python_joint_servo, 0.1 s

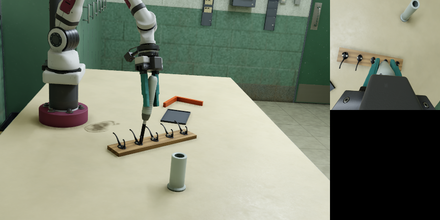R joints 26 14 127 -40 32 41, 298 -213 906, 11 -33 -94, -76 -64 14, 29. Camera 238 -1351 1252, 9 95 -31, 99 -7 8
arm.servo_j([0.459, 0.252, 2.213, -0.697, 0.561, 0.715])
arm.gripper.move(0.029)

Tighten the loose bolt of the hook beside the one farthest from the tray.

arm.servo_j([0.360, 0.314, 2.150, -0.832, 0.686, 0.822])
arm.gripper.move(0.000)
